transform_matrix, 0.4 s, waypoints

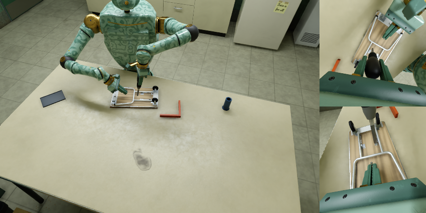R 467 -9 816, 1 67 -74, 100 -1 0, 2. L 492 96 943, 0 -18 -98, -95 -30 5, 34. Base. Camera 1473 246 1854, -65 -2 -76, -3 100 1
right matrix: 0.008 1.000 0.006 0.467 0.743 -0.010 0.669 -0.009 0.669 -0.002 -0.743 0.816; gripper: 0.002
left matrix: 0.300 -0.954 0.000 0.492 -0.939 -0.296 -0.177 0.096 0.169 0.053 -0.984 0.943; gripper: 0.034
base: 0.000 0.000 0.000

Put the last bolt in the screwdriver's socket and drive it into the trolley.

right matrix: 0.008 1.000 0.004 0.466 0.744 -0.009 0.669 -0.006 0.669 -0.002 -0.744 0.851; gripper: 0.003
left matrix: 0.388 -0.921 -0.006 0.483 -0.828 -0.346 -0.441 0.108 0.404 0.177 -0.897 0.955; gripper: 0.024
